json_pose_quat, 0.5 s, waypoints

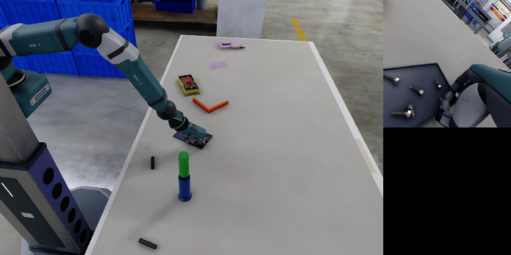R 162 -645 760, 4 0 -100, 8 -100 1, 0, tips 19 37 106, 19 51 107, 7 44 66. Base. Camera -616 -725 1551, 74 10 -66, 13 -99 0
{"arm": {"position": [0.162, -0.645, 0.760], "rotation": [0.003, 0.999, 0.041, 0.018], "gripper": 0.000, "thumb": [0.019, 0.037, 0.106], "index": [0.019, 0.051, 0.107], "middle": [0.007, 0.044, 0.066]}, "base": [0.000, 0.000, 0.000]}

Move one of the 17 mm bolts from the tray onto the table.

{"arm": {"position": [0.160, -0.645, 0.760], "rotation": [0.020, 0.979, 0.183, -0.085], "thumb": [0.018, 0.039, 0.105], "index": [0.020, 0.048, 0.106]}}
